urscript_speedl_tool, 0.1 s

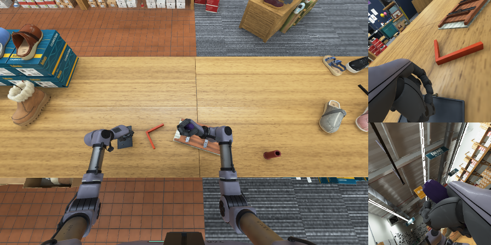R -34 570 167, -83 -20 -53, -38 -49 79, 0, tips 35 64 103, 21 39 66, 5 38 66, -11 34 63, -26 31 59. L -360 853 228, 5 100 -5, -67 -1 -74, 0, tips 15 -41 107, 21 -52 109, 5 -43 67, -12 -41 59, -27 -39 54. Base. Head 0 69. Camera 1645, 0 93 36, 100 0 0

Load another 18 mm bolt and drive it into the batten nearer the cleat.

speedl(in_tool([0.000, 0.000, 0.000, 0.00, 0.00, 0.00]), a=5) # right
rq_move(255) # right
set_thumb([0.000, 0.000, 0.000]) # right
set_index([0.000, 0.000, 0.000]) # right
set_middle([0.000, 0.000, 0.000]) # right
set_ring([0.000, 0.000, 0.000]) # right
set_little([0.000, 0.000, 0.000]) # right
speedl(in_tool([0.143, -0.126, -0.060, 0.01, 0.91, -0.78]), a=5) # left
rq_move(255) # left
set_thumb([0.000, 0.000, 0.000]) # left
set_index([0.000, 0.000, 0.000]) # left
set_middle([0.000, 0.000, 0.000]) # left
set_ring([0.000, 0.000, 0.000]) # left
set_little([0.000, 0.000, 0.000]) # left
set_base([0.000, 0.000, 0.00])
set_head([0.00, 0.00])
